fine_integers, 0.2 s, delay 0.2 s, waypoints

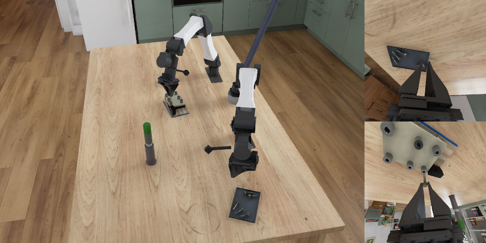R 361 19 98, 27 30 -92, -74 67 0, 13. L 200 618 86, -6 13 -99, -52 -85 -9, 13. Camera 510 1535 1064, -11 -79 -60, -99 16 -4
36104,1924,9838,-11158,25171,2290,1332,19965,61753,8568,-29133,8104,1395,1343

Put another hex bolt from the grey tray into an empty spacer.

36120,1861,9923,-11158,25189,2282,927,15505,65510,7568,-30633,4497,596,1343
